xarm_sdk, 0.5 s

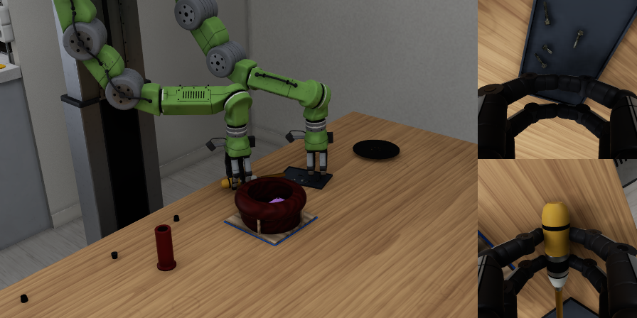R 378 91 36, 0 -1 -100, -86 51 0, 22, tips 18 -20 145, 18 18 145, -18 19 145, -18 -19 145. L 520 291 24, 5 3 -100, -56 83 -1, 0, tips 18 5 129, 18 -5 129, -18 -6 129, -18 6 129. Base. Camera 1526 -1045 883, -64 64 -43, 72 69 -4
right.set_servo_cartesian([377.6, 91.0, 36.1, -179.7, -0.7, -120.4])
right.set_gripper_position(148)
right.move_thumb(18.5, -19.7, 145.2)
right.move_index(18.4, 18.3, 145.1)
right.move_middle(-18.4, 18.6, 145.0)
right.move_ring(-18.4, -19.3, 145.3)
left.set_servo_cartesian([520.0, 291.1, 24.2, -179.6, 3.2, -145.9])
left.set_gripper_position(0)
left.move_thumb(17.9, 5.1, 129.2)
left.move_index(18.4, -4.9, 129.0)
left.move_middle(-18.4, -5.6, 129.4)
left.move_ring(-18.4, 6.1, 129.4)
base.move(0.0, 0.0, 0.0)

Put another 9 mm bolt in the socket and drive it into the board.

right.set_servo_cartesian([381.3, 99.0, 37.7, -179.8, -0.5, -120.4])
right.set_gripper_position(47)
right.move_thumb(19.3, 8.2, 131.3)
right.move_index(17.4, -20.7, 123.1)
right.move_middle(-19.4, -21.4, 121.0)
right.move_ring(-19.4, 21.6, 119.3)
left.set_servo_cartesian([512.6, 292.1, 26.7, -179.2, 2.5, -139.1])
left.move_thumb(18.0, -1.0, 125.6)
left.move_index(18.4, 5.1, 122.3)
left.move_middle(-18.4, 5.4, 122.9)
left.move_ring(-18.4, -5.8, 122.2)
base.move(-0.1, -0.1, 0.0)
